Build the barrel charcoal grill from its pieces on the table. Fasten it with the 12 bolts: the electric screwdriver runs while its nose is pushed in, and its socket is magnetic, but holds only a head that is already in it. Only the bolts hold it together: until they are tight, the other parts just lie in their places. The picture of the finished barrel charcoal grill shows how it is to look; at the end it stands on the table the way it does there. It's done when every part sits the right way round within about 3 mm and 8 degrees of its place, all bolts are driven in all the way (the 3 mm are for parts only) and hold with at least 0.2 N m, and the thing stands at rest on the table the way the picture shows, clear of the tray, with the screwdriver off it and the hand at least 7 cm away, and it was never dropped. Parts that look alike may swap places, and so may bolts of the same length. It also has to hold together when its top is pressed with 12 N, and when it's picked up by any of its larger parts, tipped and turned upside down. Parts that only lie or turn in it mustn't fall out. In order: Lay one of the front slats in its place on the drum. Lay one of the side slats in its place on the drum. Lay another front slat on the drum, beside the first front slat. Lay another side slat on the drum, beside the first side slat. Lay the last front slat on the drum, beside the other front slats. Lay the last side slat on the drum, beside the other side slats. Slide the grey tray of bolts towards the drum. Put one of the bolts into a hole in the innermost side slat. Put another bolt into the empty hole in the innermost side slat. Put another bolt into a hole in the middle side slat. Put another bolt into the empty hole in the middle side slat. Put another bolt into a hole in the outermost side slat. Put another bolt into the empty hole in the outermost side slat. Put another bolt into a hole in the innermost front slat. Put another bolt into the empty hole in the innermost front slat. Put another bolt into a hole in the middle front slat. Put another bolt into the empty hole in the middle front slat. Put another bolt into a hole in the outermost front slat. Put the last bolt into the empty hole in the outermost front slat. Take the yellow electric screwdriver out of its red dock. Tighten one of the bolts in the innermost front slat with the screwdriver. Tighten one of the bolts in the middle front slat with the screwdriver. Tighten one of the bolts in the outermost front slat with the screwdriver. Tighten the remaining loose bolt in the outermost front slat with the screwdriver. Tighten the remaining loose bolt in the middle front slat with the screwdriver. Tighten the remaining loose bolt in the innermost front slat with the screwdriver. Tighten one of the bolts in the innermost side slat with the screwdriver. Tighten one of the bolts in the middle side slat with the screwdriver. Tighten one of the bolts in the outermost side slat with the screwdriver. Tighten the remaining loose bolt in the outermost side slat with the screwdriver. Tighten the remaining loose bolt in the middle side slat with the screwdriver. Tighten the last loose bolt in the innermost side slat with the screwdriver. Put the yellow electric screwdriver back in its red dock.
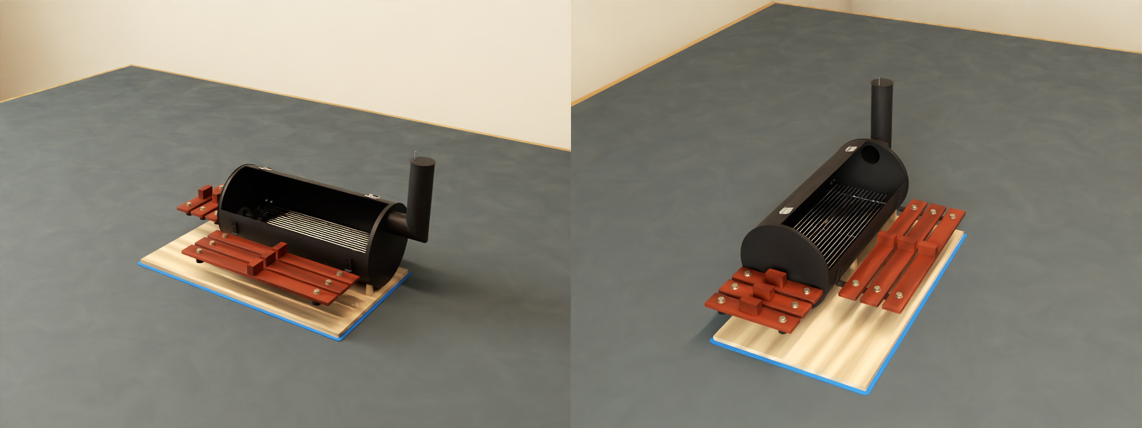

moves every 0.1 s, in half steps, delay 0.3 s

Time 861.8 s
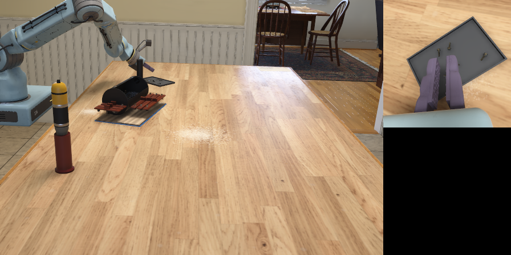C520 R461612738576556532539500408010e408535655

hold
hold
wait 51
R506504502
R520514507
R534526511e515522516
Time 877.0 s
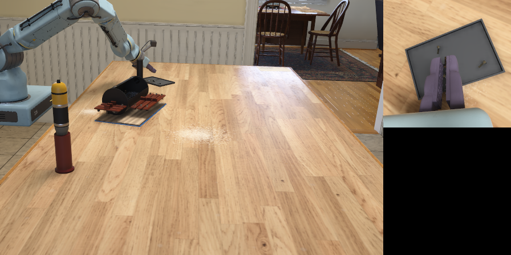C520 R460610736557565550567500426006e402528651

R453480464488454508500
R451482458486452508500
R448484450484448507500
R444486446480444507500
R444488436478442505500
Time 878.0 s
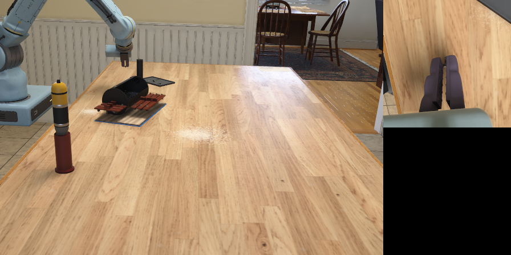C520 R433601711495585552600500509006e380504659

R467492423480440491500
R473492421482440489500
R477492417484440489500
R479492415486440486500e465486485
R481494415487440484500
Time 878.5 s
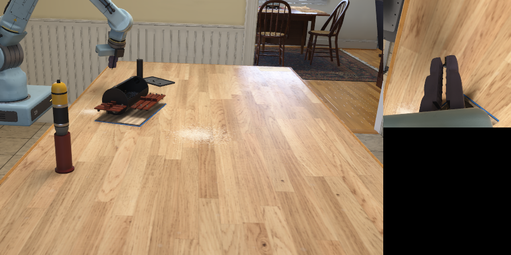C520 R422598690478594527579501561006e374499658

R485496412487438482500
R491496412489438480500
R495498414493440480500
R499498416495440480500
R503498418497440480500
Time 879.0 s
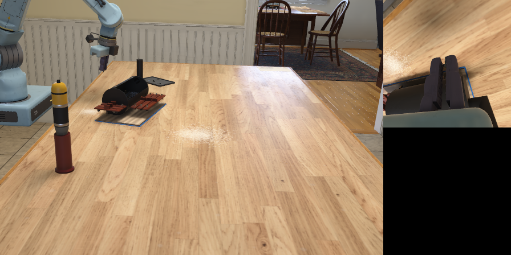C520 R417597667483599504534502594006e364495654

R505498418501440478500
R507500420503440480500e466502451
R511502424503442480500
R517506421507440480500
R519510425509440482500
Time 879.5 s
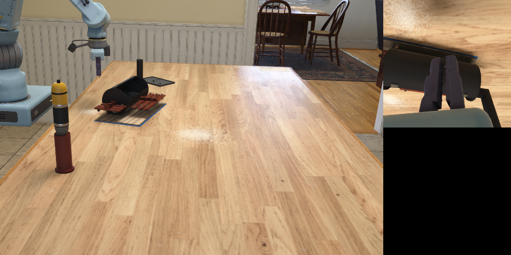C520 R417596644503600499477502597006e354493648

R520516427511440484500
R522520433514442486500
R524526435516442485500
R520530443516444487500
R516534455514450490500e497584410
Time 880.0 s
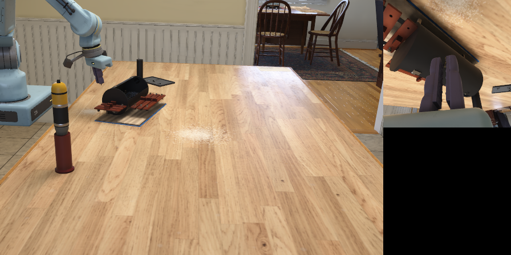C520 R422599624517598513428503570006e348500626

R513532468512460494500
R513538472506476498500
R506520494504486498500
R500504500
hold
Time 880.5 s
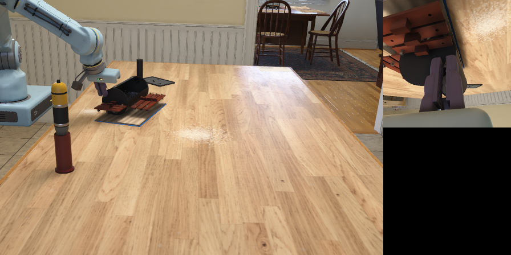C520 R427608611514593534405503531006e347523599

hold
hold
hold
hold
hold
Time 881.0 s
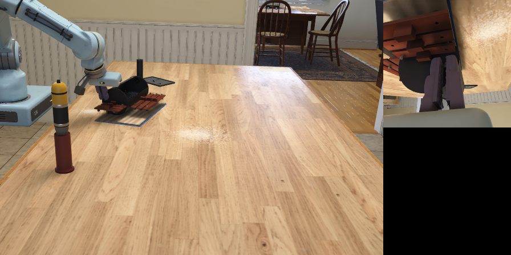C520 R427608611514593535404504528006e347524598

hold
hold
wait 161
R500504500
R500510500498500496500
R500514502498500494500e490510486
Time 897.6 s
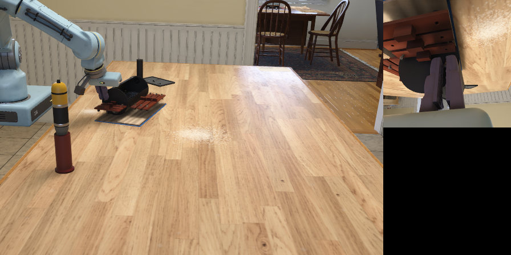C520 R427608611514593535404504528006e347524598

R500512502498500494500
hold
hold
hold
hold
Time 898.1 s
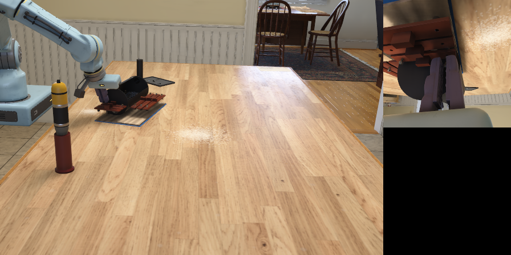C520 R427611611518593534404508528006e346526597

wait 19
R500502502
R500506502502500502500
R500508500504500504500
R500506498
hold
hold
hold
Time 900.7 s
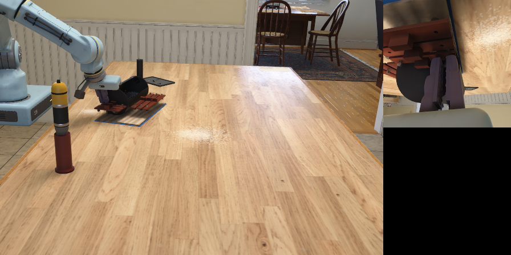C520 R427611612516592535404506528006e346526596

hold
hold
hold
hold
hold
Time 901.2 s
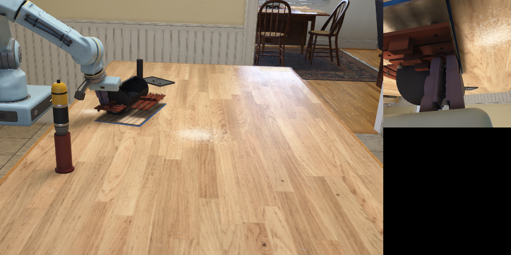C520 R427612611516592535404506528006e347527596

hold
hold
hold
hold
hold
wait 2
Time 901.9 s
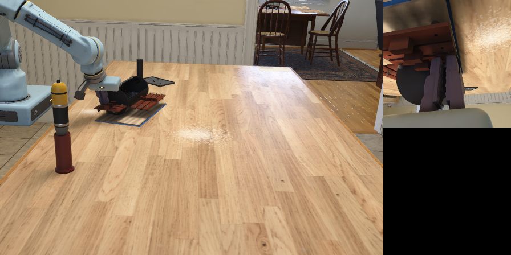C520 R427612611516592535404506528006e347527596

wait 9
R498500496e500494506
R496500494498500498500
hold
hold
hold
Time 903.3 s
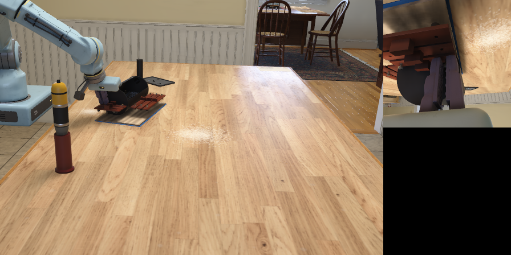C520 R427612611516592535404506528006e347526596

hold
hold
hold
hold
hold
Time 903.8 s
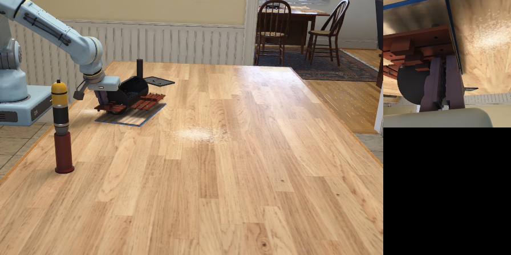C520 R427612611517592534404507528006e346526597

hold
hold
hold
hold
hold
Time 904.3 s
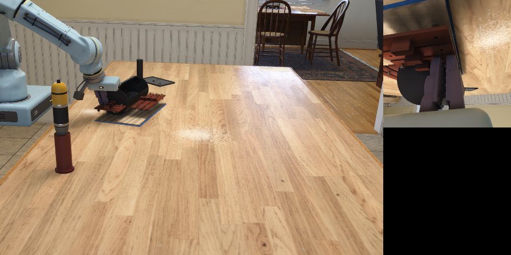C520 R427612611517592534404507528006e346526597

hold
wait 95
R500500500500500500505
R500500500500500500504
hold
hold
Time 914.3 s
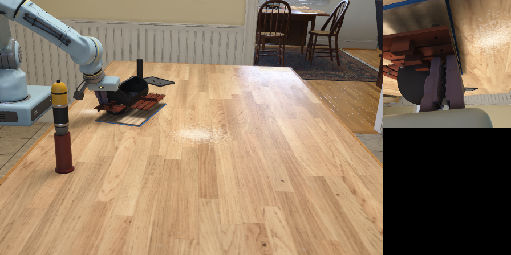C520 R427612611517592534404507528006e346526597

hold
hold
hold
hold
hold
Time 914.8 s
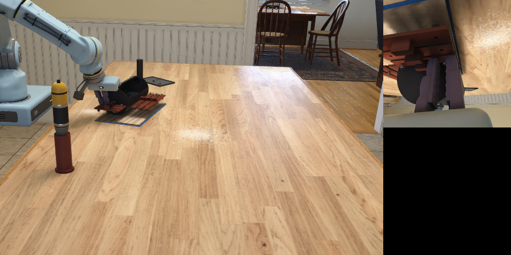C520 R427612611517592534404507528010e346526597

hold
hold
hold
hold
hold
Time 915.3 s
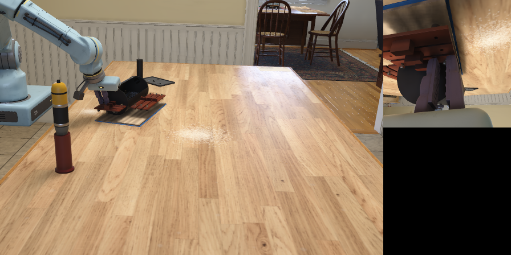C520 R427612611517592534404507528010e346526597

hold
hold
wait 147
R500496500
R500482500
R498470500
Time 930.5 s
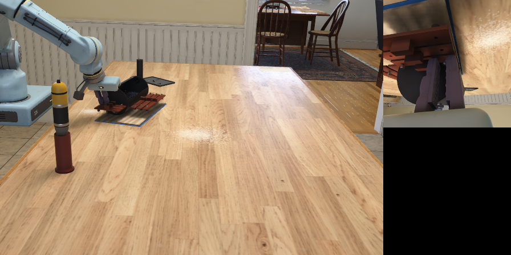C520 R427612611517592534404507528010e346526597

R498468502498498500500
R500466504494496502500
R502454508488494504500
R502436514484492505500
R507424528482490505500
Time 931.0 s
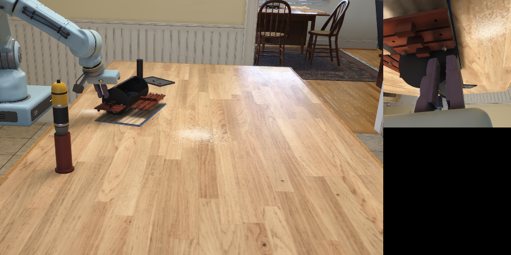C520 R426605611516593533404507527010e345521600

R511420542480490507500
R512428556478490507500
R512436568478488505500
R515448580478488505500e518458569
R517462583478488505500
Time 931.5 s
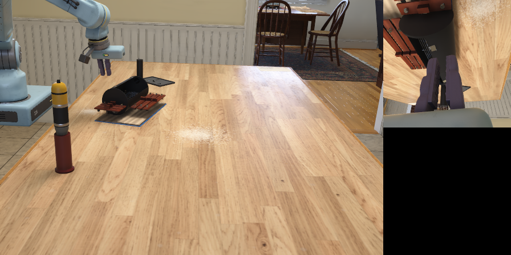C520 R428587618510598519402506518010e347509612

R517472587478488503500
R517478593476488503500
R519486595476490503500
R521490597478488503500e538494555
R521496591478488501500
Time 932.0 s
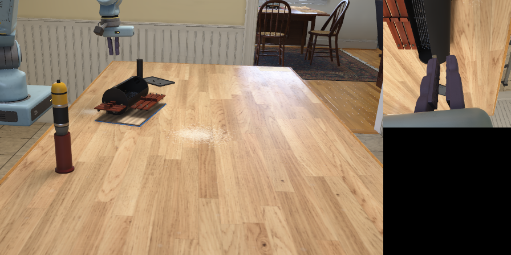C520 R433575643505600496400505505010e354497636

R521500589478488501500
R523504593478490501500
R523510595478490499500
R523514595478488499500e560520552
R523516593478488499500
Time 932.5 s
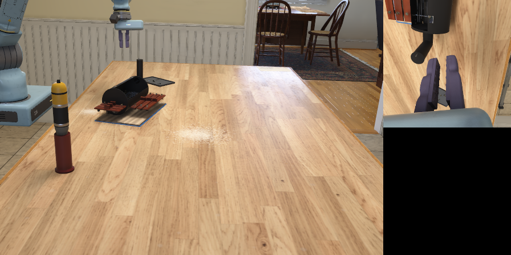C520 R438574667505597477400503494010e363497648

R523520595478488497500
R521522597478488497500
R519524593478488497500
R521526589478488497500e551538578
R519528591478488495500
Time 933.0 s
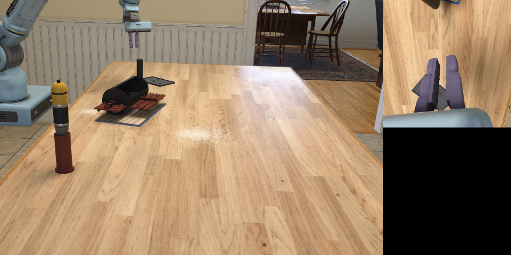C520 R444578693510590458402503483010e379502664

R519532589478488495500
R521538585478488495500
R523544581478488495500
R521548577478488493500e529560589
R519554577478488493500
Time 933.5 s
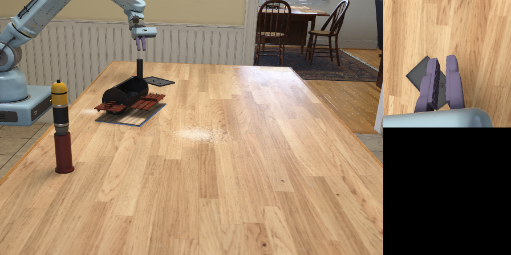C520 R450587720519578440404501471010e394515692

R518564567478488493500
R516570557480488493500
R511568542482490493500
R507564532484490493500
R503548520490492494500e507544530
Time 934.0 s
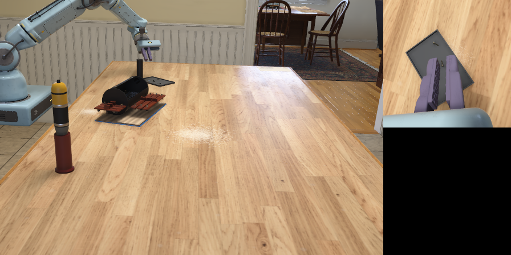C520 R455601738530564429408500461010e399529712

R502530508494496496500
R502514502
hold
hold
hold
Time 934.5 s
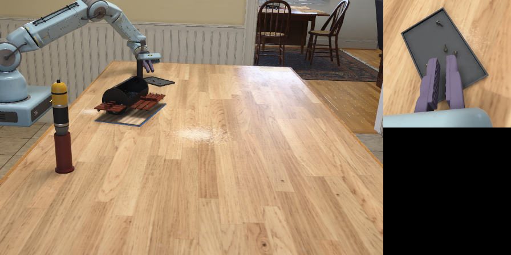C520 R457614744537554425410500456010e400543725

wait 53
R502502496500498500500
R502504494500494500500
R506508488500488500500
R509512484500480500500
R511516482500478500500
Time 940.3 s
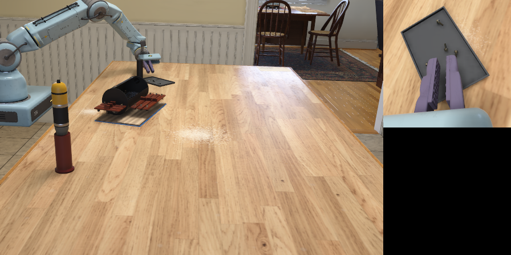C520 R457615744538554425411500455010e400543724

R511516482502478500500
R508512486502484502500
R506508490500490502500
R504504496500494500500
hold
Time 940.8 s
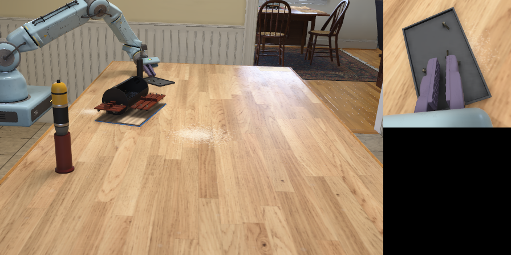C520 R460618739551555433420500439010e402540718

hold
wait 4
R500502500
R500504496
R502508494
R502506494
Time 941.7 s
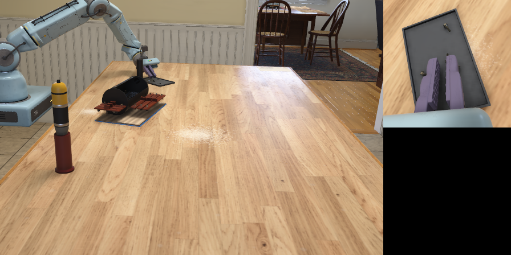C520 R460619738553555435423500437010e403539716

hold
R500500500
hold
hold
hold
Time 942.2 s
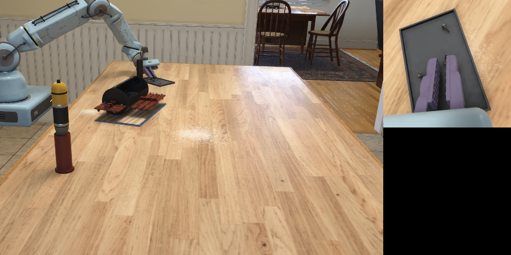C520 R460620737553555435422500437010e403540716

hold
hold
R502504498
R504508494
R504510494
R502508496
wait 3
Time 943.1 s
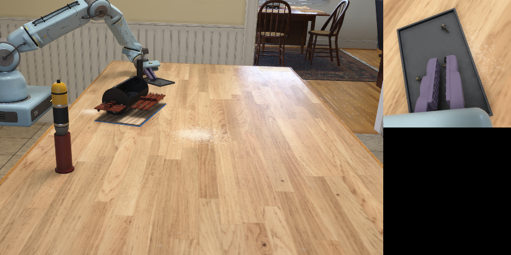C520 R461622736553555435423500437010e404540715

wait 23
R500500500498500500497
hold
R500500500500500500497
hold
hold
hold
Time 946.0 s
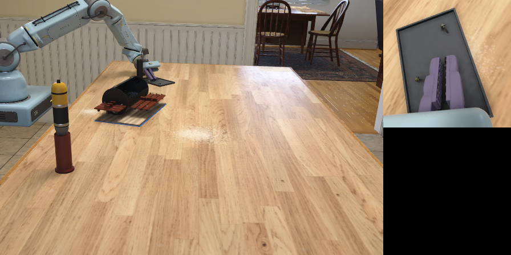C520 R461622736553554435422500437006e404541716

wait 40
R500498500
R500488500
R500480498
R502478494502502502500e501486484
R508476486506504504500
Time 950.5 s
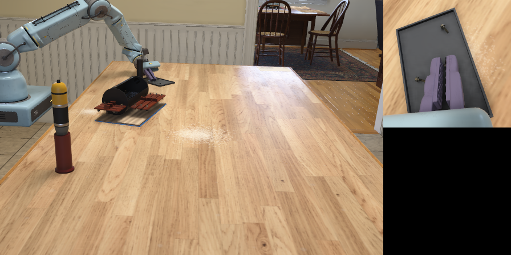C520 R461622736553555435422500437006e404541716

R517468469510508506500
R522462455514512510500
R530460437518514511500
R535460425520516511500
R535466417520516511500e509478414
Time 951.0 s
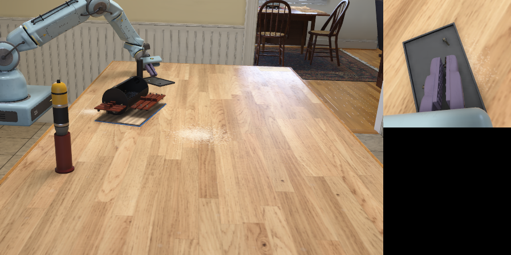C520 R463614732548560436420500440006e404534707

R529474417522516511500
R525474411522516511500
R519476411522516509500
R517480407522516507500e495488412
R515484405522516507500
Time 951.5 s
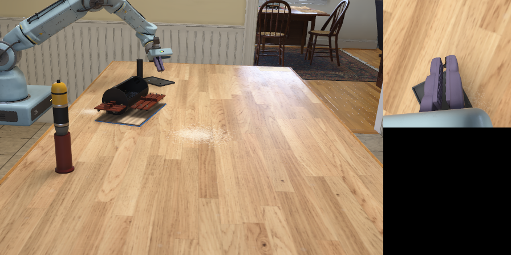C520 R471605712533575443412502452006e406529689

R509486404522516507500
R505486406522516507500
R501488402524516507500
R495490402524516505500e477498411
R489490404524516503500
